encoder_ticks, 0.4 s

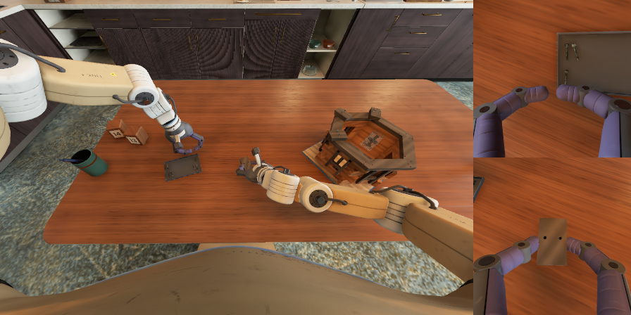R joints 39 25 -80 115 4 -71 150, 416 -40 68, 68 30 -67, 40 -92 -1, 27, tips 0 -21 145, 0 22 146. L joints 100 18 -128 74 -44 24 82, 479 171 72, 1 -25 -97, -32 91 -24, 8, tips 0 13 130, 0 -11 130. Torso joints 482. Base. Head 0 55. Camera 96 1 580, 57 0 -82, 0 -100 0
2487,2328,1137,3351,2098,1236,3756,27,0,-21,145,0,22,146,3185,2247,593,2885,1552,2322,2983,8,0,13,130,0,-11,130,482,0,0,2048,2048,2675

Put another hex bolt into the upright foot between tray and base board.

2432,2293,1180,3290,2114,1243,3687,12,0,4,133,0,-15,127,3117,2182,607,2794,1479,2256,2889,5,0,11,130,0,-11,131,483,0,0,2048,2049,2675
